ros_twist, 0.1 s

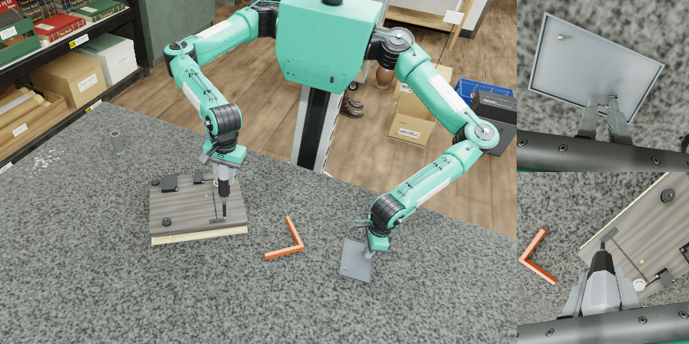R 703 -77 1005, 0 0 -100, 9 -100 0, 32. L 596 379 785, 0 0 -100, -95 -32 1, 13. Base. Camera 1359 272 1751, -67 -25 -69, -40 91 6

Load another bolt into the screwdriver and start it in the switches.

right_twist: {linear: {x: 0.003, y: -0.001, z: -0.002}, angular: {x: 0.00, y: 0.00, z: 0.00}}
right_gripper: {position: 0.022}
left_twist: {linear: {x: 0.043, y: 0.000, z: -0.028}, angular: {x: 0.00, y: 0.00, z: 0.00}}
left_gripper: {position: 0.010}
cmd_vel: {linear: {x: 0.000, y: 0.000}, angular: {z: 0.00}}
